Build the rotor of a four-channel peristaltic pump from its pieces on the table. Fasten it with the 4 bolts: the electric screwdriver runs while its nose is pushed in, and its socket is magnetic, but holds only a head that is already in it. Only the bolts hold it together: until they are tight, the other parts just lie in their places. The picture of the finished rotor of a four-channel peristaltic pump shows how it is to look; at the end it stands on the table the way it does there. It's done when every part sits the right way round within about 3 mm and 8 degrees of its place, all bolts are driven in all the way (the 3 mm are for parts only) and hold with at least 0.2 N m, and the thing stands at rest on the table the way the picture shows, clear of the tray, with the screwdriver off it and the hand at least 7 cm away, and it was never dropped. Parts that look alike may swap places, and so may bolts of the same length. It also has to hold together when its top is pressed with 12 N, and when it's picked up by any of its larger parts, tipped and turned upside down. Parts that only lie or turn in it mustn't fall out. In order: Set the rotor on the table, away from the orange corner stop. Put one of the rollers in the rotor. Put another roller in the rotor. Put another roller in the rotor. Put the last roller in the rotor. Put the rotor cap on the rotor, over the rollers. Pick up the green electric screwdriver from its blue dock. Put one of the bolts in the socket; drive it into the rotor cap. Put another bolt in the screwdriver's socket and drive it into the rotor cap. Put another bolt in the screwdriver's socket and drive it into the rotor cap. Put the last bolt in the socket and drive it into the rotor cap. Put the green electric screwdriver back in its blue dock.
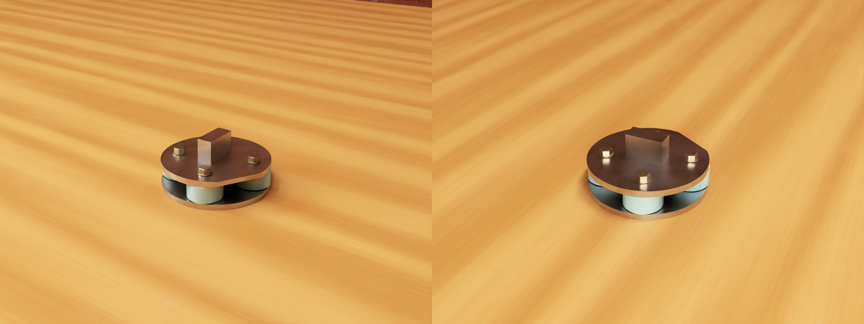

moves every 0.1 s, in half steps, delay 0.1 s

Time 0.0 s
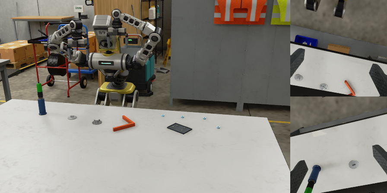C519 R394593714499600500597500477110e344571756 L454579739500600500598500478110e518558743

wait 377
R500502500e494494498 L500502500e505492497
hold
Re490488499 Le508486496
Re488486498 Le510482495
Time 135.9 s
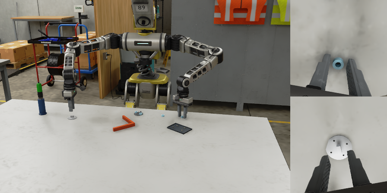C519 R389657657499600500496500400030e383579725 L553669652500600500427500568028e607584690

hold
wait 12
L500500500500500500472
hold
hold
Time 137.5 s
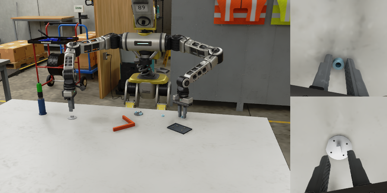C519 R389657657499600500496500400030e383579725 L553669652500600499427500568017e607584690

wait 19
L500494500
L500488500
L496478499
L489468501501500498500
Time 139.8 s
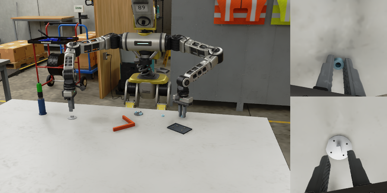C519 R389657657499600500496500400030e383579725 L553667652500600500427501568017e607583690

L473466504504500495500
L455472508508502494500
L433482512511502491500
L417494515513500487500e425504440
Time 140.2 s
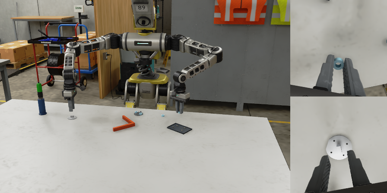C519 R389657657499600500496500400030e383579725 L546660654504600503427500568017e601583684

L409500514513500485500
L407500514515500486500
L406500516515500486500
L408500516515502486500
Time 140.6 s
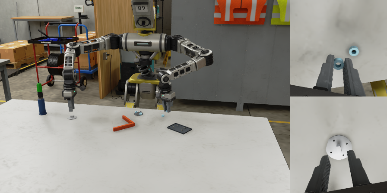C519 R389657657499600500496500400030e383579725 L526660657514598514427501568017e580585672

L406500516514502488500
L405502515514500488500
L404502517515500486500
L404502517513500485500
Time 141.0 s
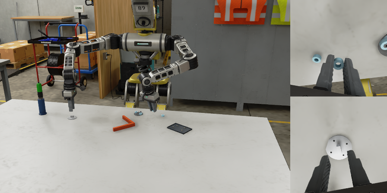C519 R389657657499600500496500400030e383579725 L505660660524594525427500569017e554589668

L411502515513502487500
L422502512512502489500
L442500510509500492500
L462500507504500495500
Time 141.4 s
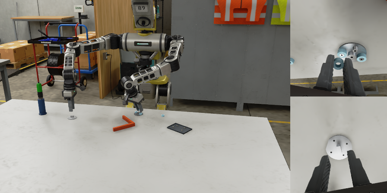C519 R389657657499600500496500400030e383579725 L487661663533588534428500569017e531592673

L480500502
L494500500500500500500
hold
hold
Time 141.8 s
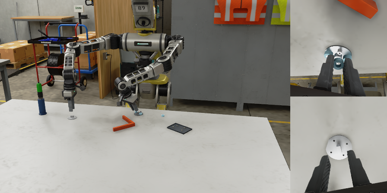C519 R389657657499600500496500400030e383579725 L483661664535587535428501569017e527592674

hold
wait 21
L500502500
L500508500
L499516502
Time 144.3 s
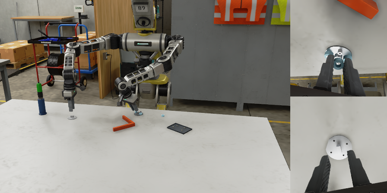C519 R389657657499600500496500400030e383579725 L483661664534587535428501569017e527593674

L499520502
L500520500
L500514500
L501508503
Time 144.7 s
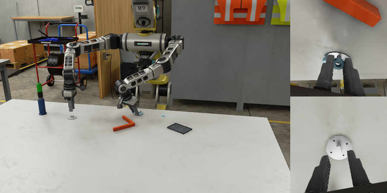C519 R389657657499600500496500400030e383579725 L484665664535587535428500569017e526594675

hold
L503502503
L503502503497500501500
L503502503494500506500
